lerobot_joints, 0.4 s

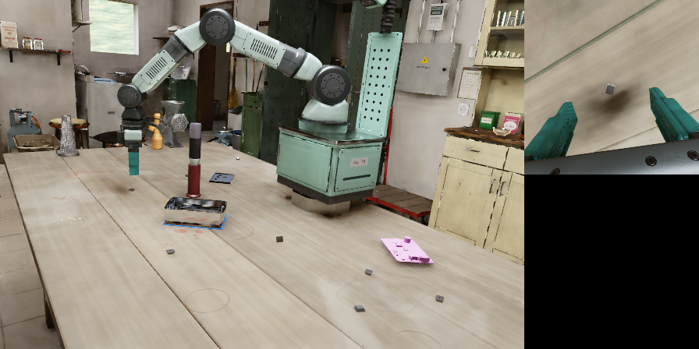R joints 31 62 -4 75 5 43 -18, 493 -350 81, -1 0 -100, 31 95 0, 90. Camera 884 850 420, -58 -77 -27, -81 58 8
{"j1.pos": 30.7, "j2.pos": 62.5, "j3.pos": -3.9, "j4.pos": 74.9, "j5.pos": 4.9, "j6.pos": 43.1, "j7.pos": -17.9, "grip.pos": 96}

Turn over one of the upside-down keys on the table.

{"j1.pos": 31.0, "j2.pos": 66.2, "j3.pos": -3.9, "j4.pos": 71.7, "j5.pos": 5.2, "j6.pos": 42.5, "j7.pos": -17.5, "grip.pos": 95}
